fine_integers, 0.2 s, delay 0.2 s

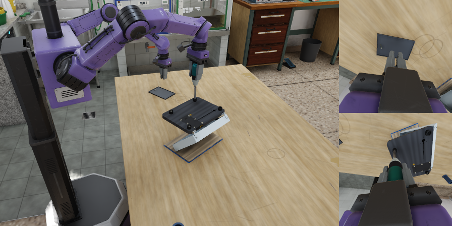R 583 -252 305, -9 -2 -100, 17 -99 0, 35. L 617 181 108, 0 0 -100, 40 -92 1, 10. Base. Camera 7 -1210 827, 35 76 -55, 90 -43 -1
58313,-25214,30487,31193,2658,-1461,3545,61700,18077,10761,30692,6457,14,963,0,0,0

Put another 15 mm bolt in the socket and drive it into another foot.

58386,-25443,30469,31178,2794,-1463,61,61729,18069,10743,30695,6458,4,981,-3,2,2
